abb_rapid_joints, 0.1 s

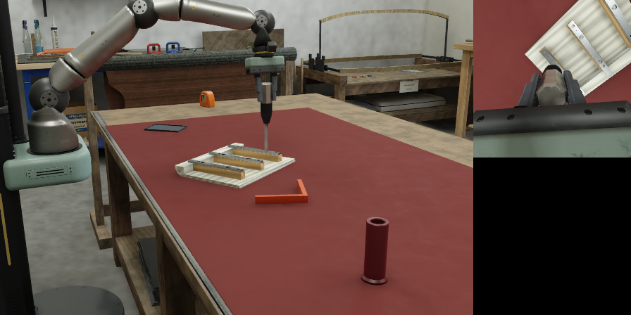R joints 4 45 -26 60 9 75 69, 657 -225 206, -1 -17 -98, -100 6 0, 33. Torso joints 430. Base. Camera -37 -1747 496, 35 90 -28, 93 -37 -2
MoveAbsJ [3.7,45.5,-26.3,59.8,9.1,74.7,68.8], vmax, fine, tool0;
g_MoveTo 33.4;
Set_torso [429.7];
Set_base [0.0,0.0,0.0];

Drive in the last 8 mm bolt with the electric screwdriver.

MoveAbsJ [3.7,45.7,-26.2,60.3,9.2,74.2,68.8], vmax, fine, tool0;
g_MoveTo 0.0;
